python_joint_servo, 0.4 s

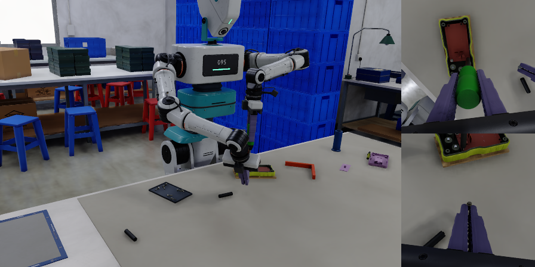R joints 62 26 -70 53 -80 87 -103, 501 -133 814, -31 47 -82, 84 55 0, 3. L joints 98 11 -101 99 -84 79 -33, 390 -17 942, 0 -1 -100, 87 -50 0, 32. Torso joints 391. Base. Camera 1413 -984 1401, -78 54 -31, 56 83 3
right.servo_j([1.082, 0.452, -1.225, 0.924, -1.399, 1.514, -1.796])
right.gripper.move(0.003)
left.servo_j([1.708, 0.184, -1.763, 1.729, -1.461, 1.379, -0.573])
left.gripper.move(0.032)
torso.move(0.391)
base.move(0.000, 0.000, 0.000)

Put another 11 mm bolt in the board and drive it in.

right.servo_j([1.007, 0.394, -1.204, 1.080, -1.357, 1.419, -1.607])
left.servo_j([1.709, 0.184, -1.762, 1.729, -1.460, 1.381, -0.573])
left.gripper.move(0.000)
